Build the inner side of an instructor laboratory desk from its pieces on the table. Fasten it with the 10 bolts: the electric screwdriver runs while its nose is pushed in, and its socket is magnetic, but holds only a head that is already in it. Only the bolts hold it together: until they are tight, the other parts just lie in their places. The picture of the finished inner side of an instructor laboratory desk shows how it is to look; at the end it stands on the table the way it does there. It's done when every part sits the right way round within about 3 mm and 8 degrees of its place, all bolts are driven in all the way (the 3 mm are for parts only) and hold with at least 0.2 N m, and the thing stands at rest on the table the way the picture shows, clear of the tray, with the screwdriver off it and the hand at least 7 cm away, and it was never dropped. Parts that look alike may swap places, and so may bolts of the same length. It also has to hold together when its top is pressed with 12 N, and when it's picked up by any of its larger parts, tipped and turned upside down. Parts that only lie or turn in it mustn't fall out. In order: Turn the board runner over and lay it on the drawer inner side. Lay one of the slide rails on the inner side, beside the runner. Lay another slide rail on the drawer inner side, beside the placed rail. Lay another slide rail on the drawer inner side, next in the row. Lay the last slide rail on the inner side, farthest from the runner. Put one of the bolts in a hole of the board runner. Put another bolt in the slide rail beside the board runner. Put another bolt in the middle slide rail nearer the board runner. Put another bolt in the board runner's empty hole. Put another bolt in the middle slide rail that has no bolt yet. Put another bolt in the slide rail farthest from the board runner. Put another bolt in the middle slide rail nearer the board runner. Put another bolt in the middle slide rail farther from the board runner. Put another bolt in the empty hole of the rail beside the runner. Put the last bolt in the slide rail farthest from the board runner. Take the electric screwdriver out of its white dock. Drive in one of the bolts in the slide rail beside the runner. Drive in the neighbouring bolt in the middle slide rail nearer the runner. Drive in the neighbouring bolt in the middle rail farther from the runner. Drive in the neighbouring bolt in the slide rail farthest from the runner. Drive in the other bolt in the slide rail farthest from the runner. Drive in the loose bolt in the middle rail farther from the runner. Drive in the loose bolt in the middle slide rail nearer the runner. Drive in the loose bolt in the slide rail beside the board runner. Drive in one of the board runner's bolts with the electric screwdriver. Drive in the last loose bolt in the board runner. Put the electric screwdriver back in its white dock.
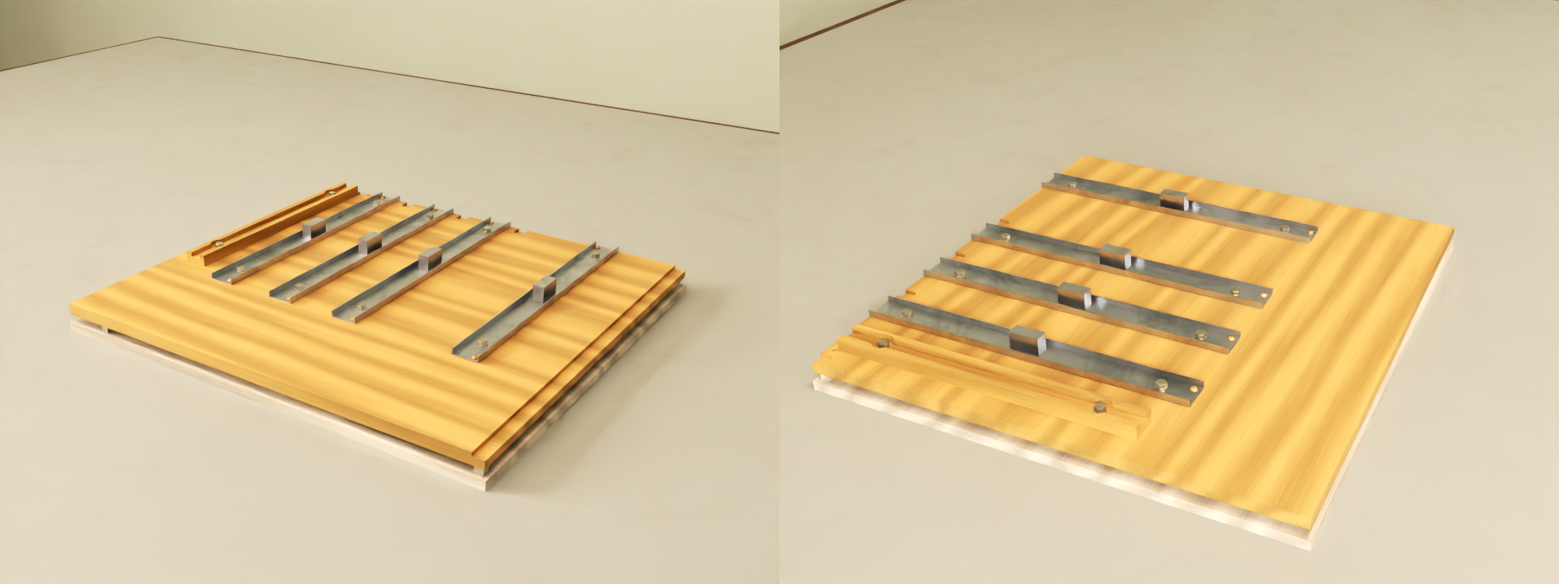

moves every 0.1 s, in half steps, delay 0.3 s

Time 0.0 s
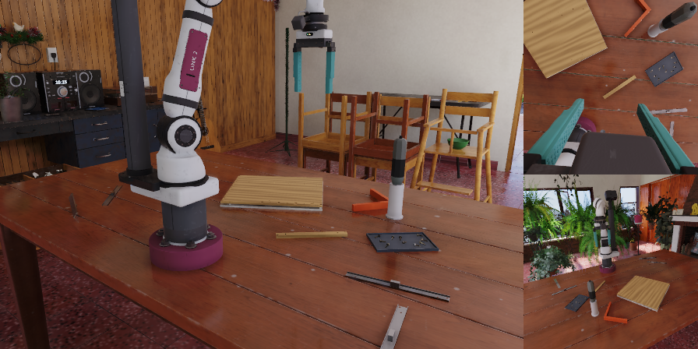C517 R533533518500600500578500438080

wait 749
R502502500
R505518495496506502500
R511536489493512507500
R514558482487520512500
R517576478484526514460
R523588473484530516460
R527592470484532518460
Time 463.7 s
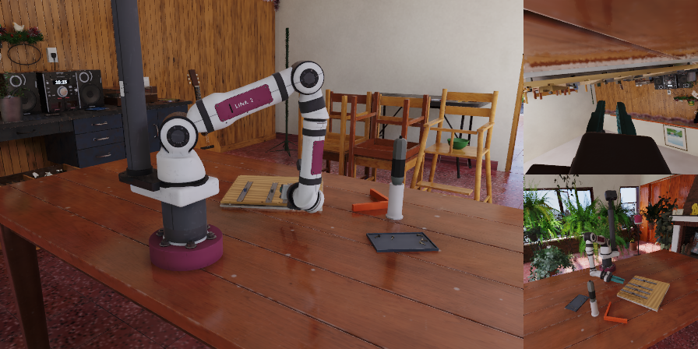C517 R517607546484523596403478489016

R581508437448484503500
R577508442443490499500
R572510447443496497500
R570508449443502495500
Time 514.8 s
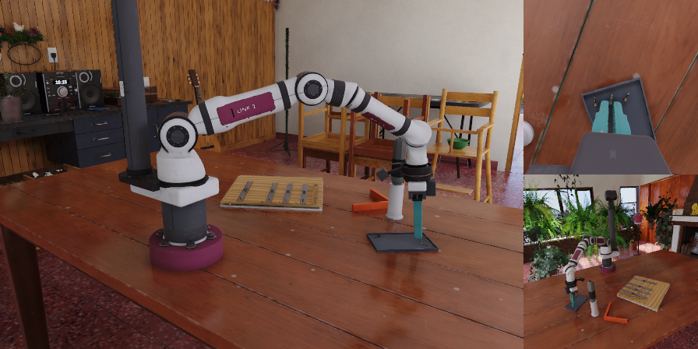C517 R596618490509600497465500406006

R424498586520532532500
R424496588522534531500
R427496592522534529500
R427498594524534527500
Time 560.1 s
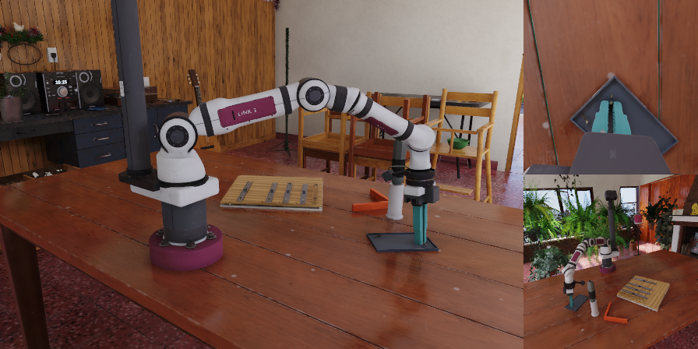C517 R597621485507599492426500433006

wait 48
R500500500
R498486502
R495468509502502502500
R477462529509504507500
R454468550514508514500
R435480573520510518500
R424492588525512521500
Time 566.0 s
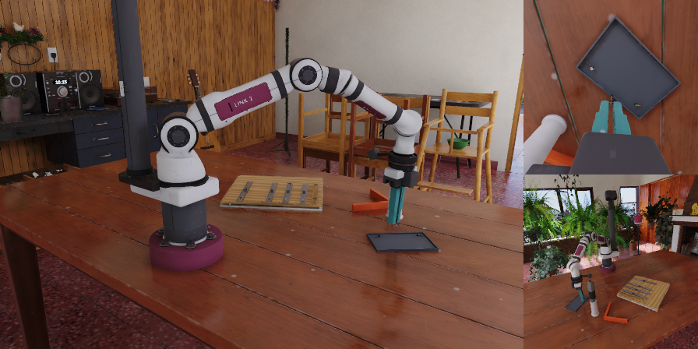C517 R582614503494600508420500440006

R429496596531512520500
R427494594531512518500
R425492594531514518500
R425490594533514518500
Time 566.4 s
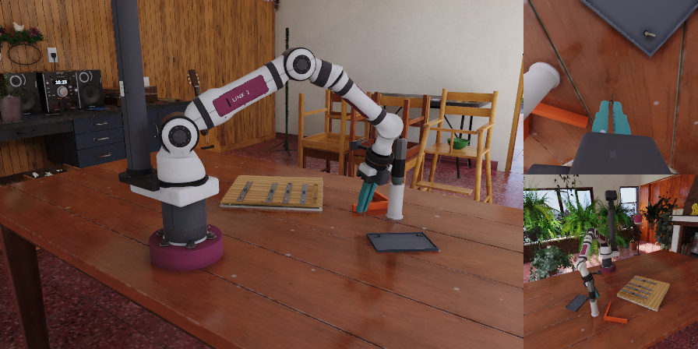C517 R566613523483594529415500448006

R423492596532512516500
R424492598532514514500
R425490596534514514500
R429488594534514514500
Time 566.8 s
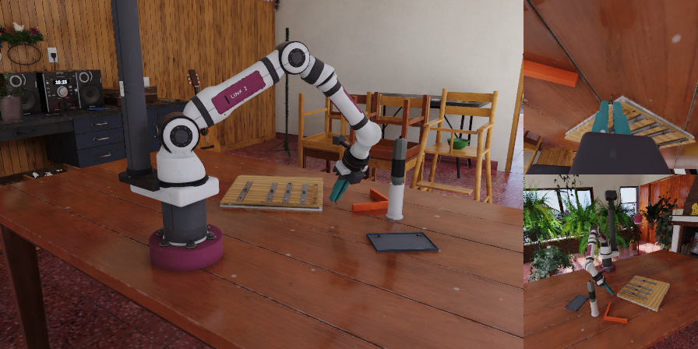C517 R552612540476585548410500455006

R431486593534512514500
R433486593534512512500
R433488591534514510500
R431488589534514510500
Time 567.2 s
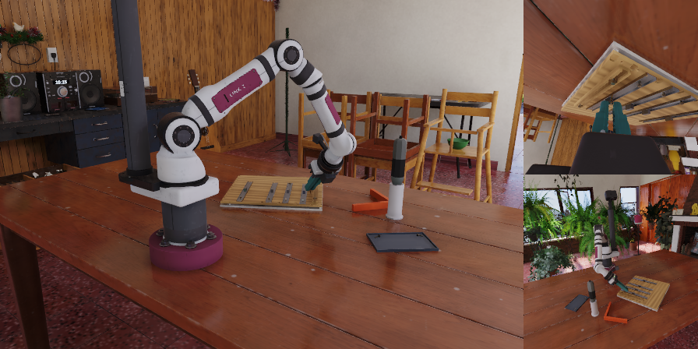C517 R534610563474567570406500465006

R434488585534514510500
R439492578531512508500
R455500558525510505500
R471510538517506504500
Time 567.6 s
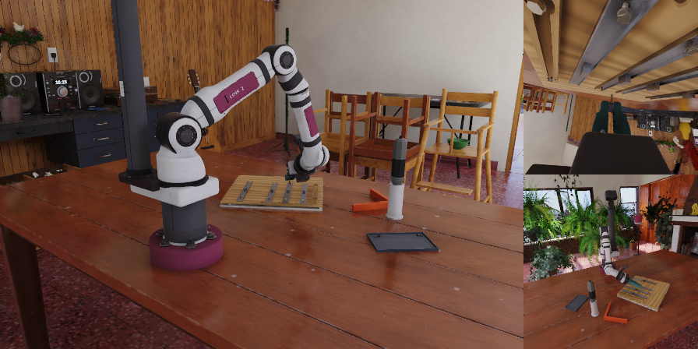C517 R520607583477547586403500474006

R484520520508504503500
R493526511504502501500
R498518502
R500506500
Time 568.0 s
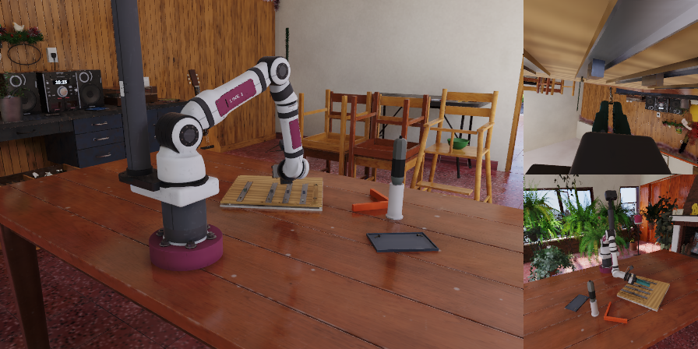C517 R511608594481532593402500480006

hold
hold
hold
hold
hold
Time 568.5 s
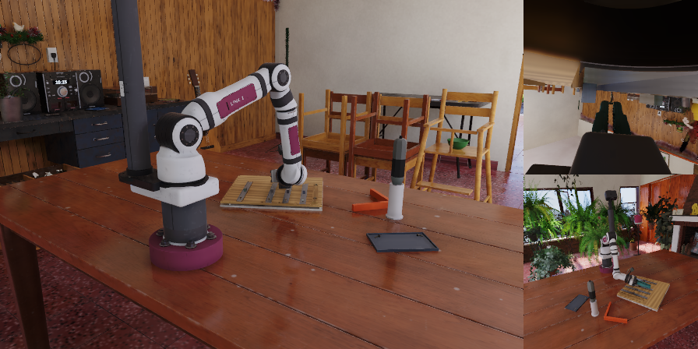C517 R511611595482531593402500481006

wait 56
R498504500
R498506502
R498506502
R498506500
R498506500
R500506502
R500504502
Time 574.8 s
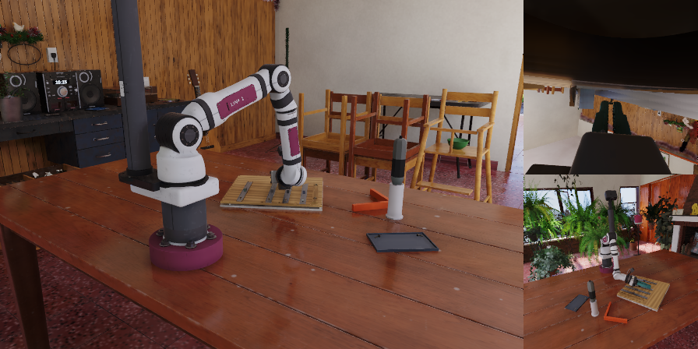C517 R511612595482531593402500481006

hold
hold
hold
hold
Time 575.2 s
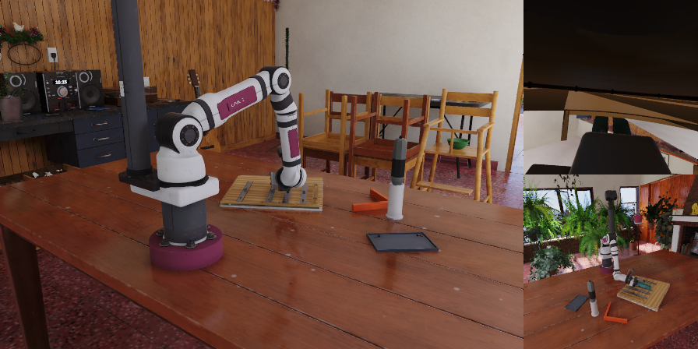C517 R510613595481531593402500481006

hold
hold
hold
hold
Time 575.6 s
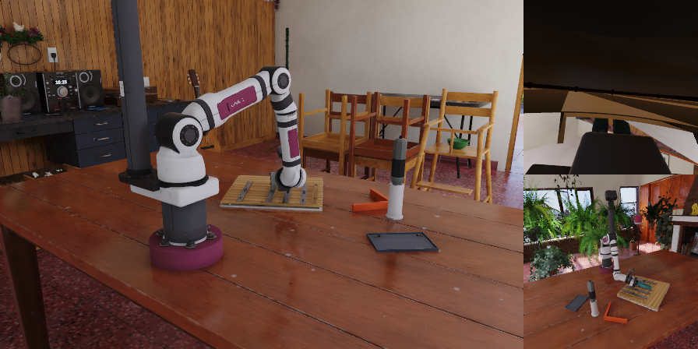C517 R510613595482531593402500481006

hold
hold
hold
hold
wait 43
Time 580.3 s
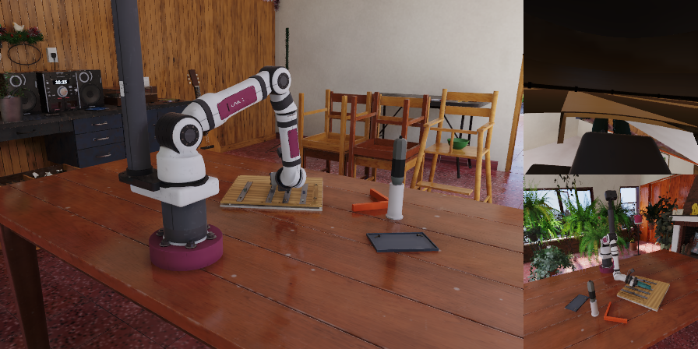C517 R510613595482531593402500481006

hold
hold
hold
hold
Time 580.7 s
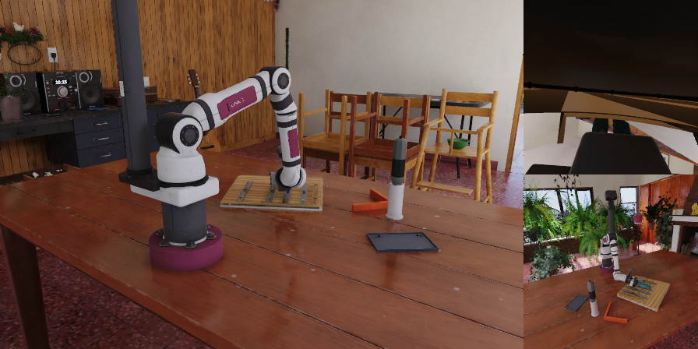C517 R510613595482531593402500481006

hold
hold
hold
hold
hold
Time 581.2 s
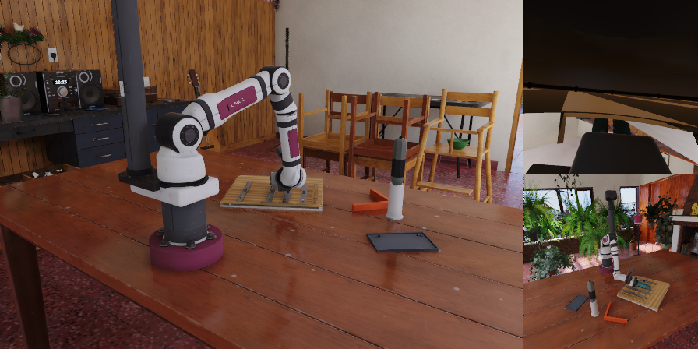C517 R510613595482531593402500481006

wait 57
R500502500
R500506500
R500508500
hold
R500502500500500498514
R500500500500500498510
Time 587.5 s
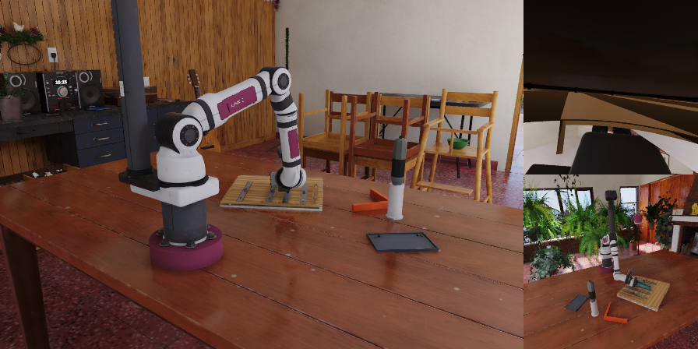C517 R510614595482531593402500481006

hold
hold
R500496500
R501482496500500502500
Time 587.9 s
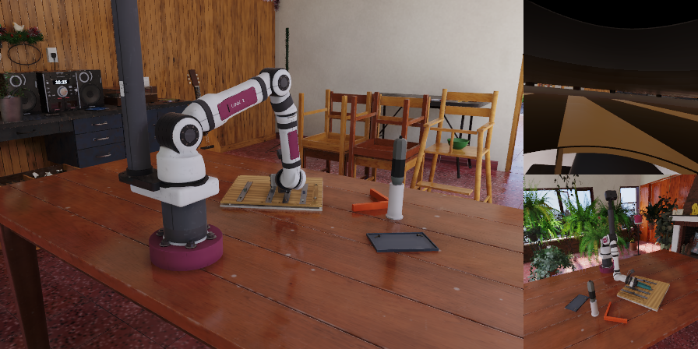C517 R510614595482531593402500481010

R506470487497500506500
R524470467490500517500
R541480444485502526500
R551490425480504533500
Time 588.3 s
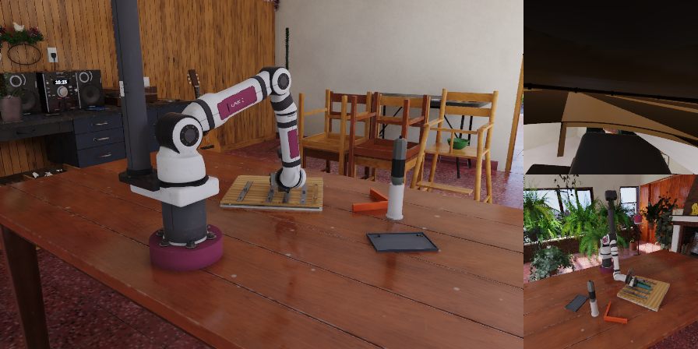C517 R510613595482531593402500481016

R554498415474504536500
R555504406470504532500
R556506402467504528500
R558506402463506525500
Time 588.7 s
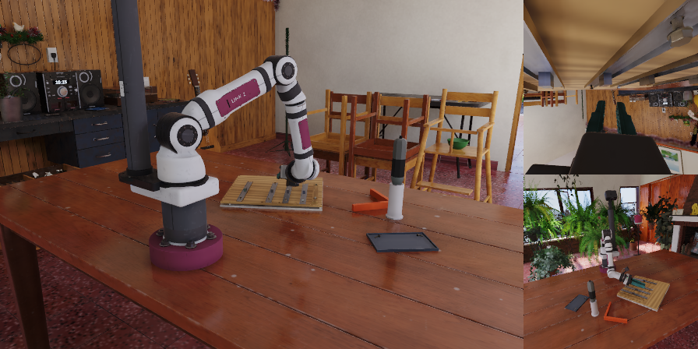C517 R518608584478537590403481484016

R561508406460508519500
R561508408457510513500
R561506408455512510500
R563504405453514508500
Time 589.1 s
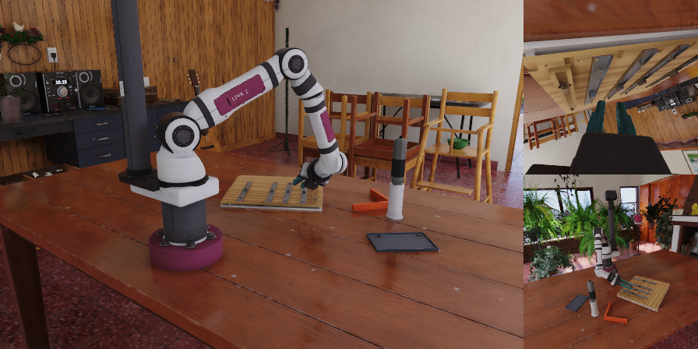C517 R530609564471551581409458494016

R564504401450516504500
R568506399450520500500
R568508399449524496500
R566508401449526494500
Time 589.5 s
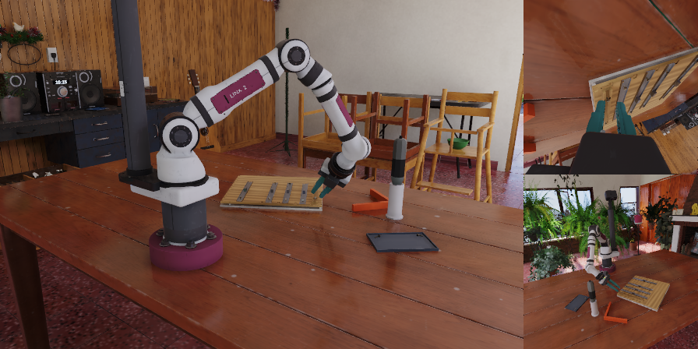C517 R542610544472571564414452516016

R564506403449526492500
R564504401450528488500
R564502399454530486500
R559502408458528485500
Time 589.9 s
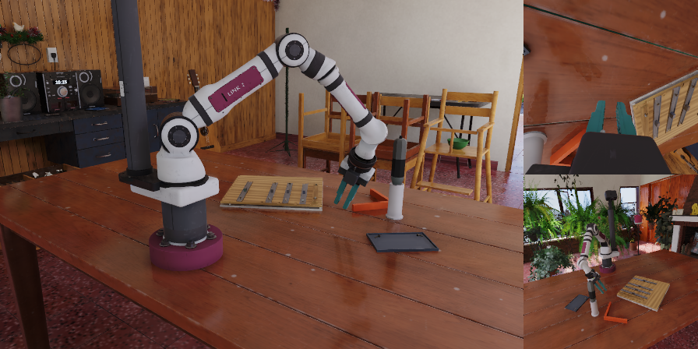C517 R556611523482590539419463546016

R551506421464524484500
R532514450476516489500
R515518476487508494500
R505512491
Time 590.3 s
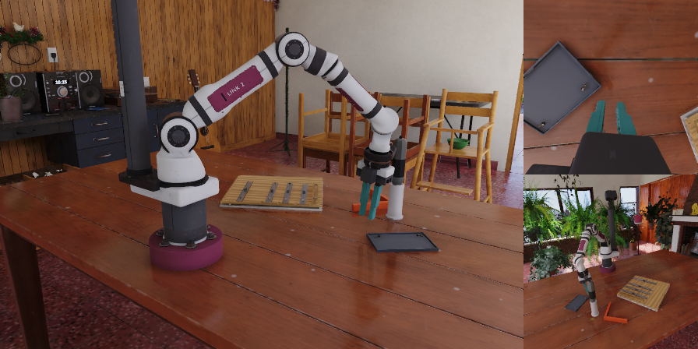C517 R569611502495599511429488570016

R502506498
hold
hold
hold
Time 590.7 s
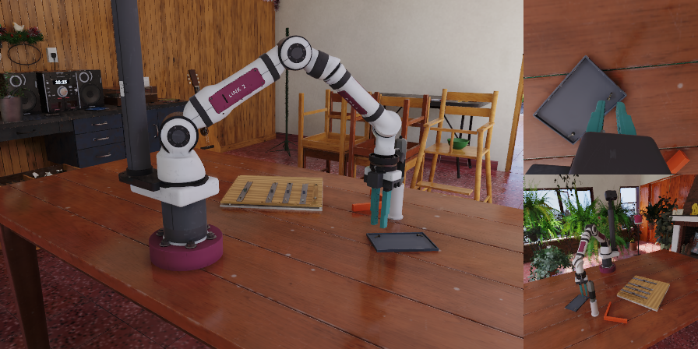C517 R573614495500600500434500576016

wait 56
R500500500500500500494
R498510498500496500500
R495526495500490500500
R497534492500488500500
R499530494500492500500
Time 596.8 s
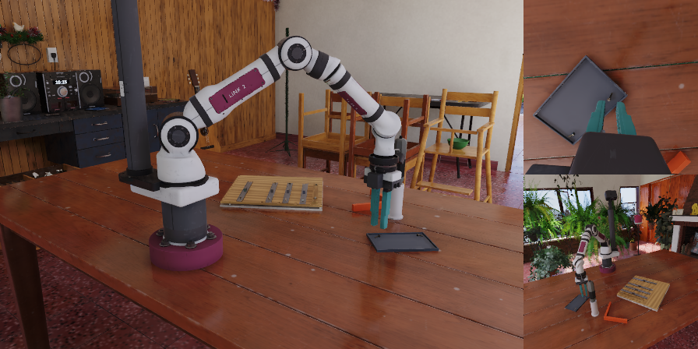C517 R573614495500600500434500575016

R499522496
R500512498500498500500
hold
hold
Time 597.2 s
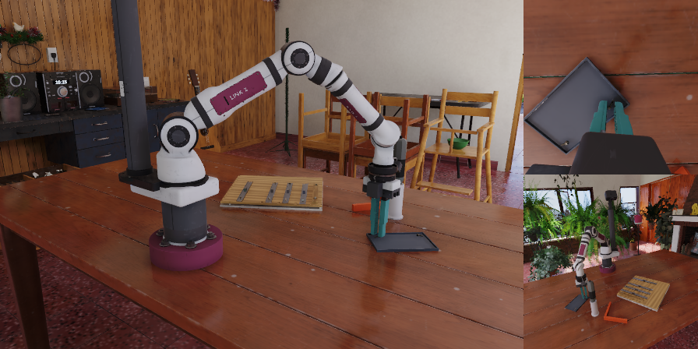C517 R573620494500600500429500571010

R500506500500500498490
hold
R502506498500500500500
hold
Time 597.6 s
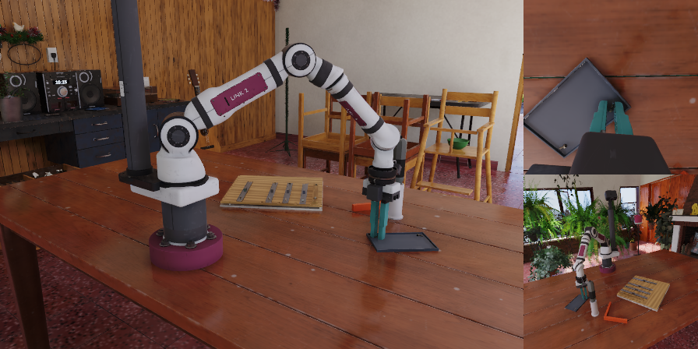C517 R573621494500600500429500570010

hold
hold
hold
hold
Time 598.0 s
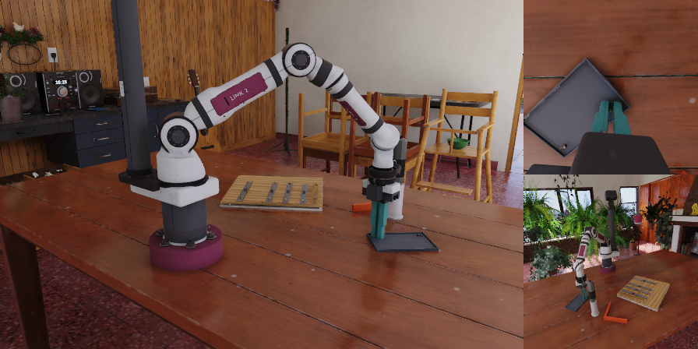C517 R573621494500600500429500570006

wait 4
R502504498
R501500492
R502500488
R501500490
R501500494500500500515
R499500496500500500504
hold
hold
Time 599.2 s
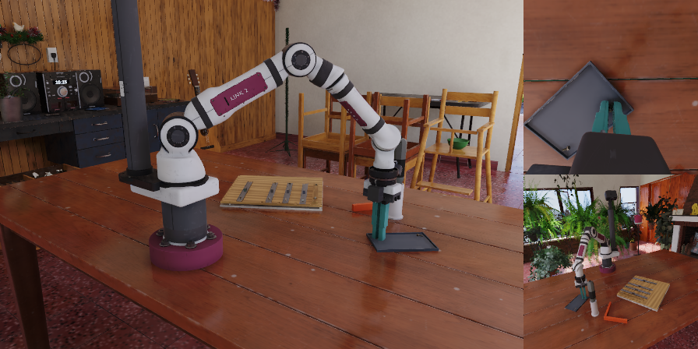C517 R573621492500600500429500570006

R502500502498502502500
R507498505493506507500
R511496509489508509500
R511496509491510509500
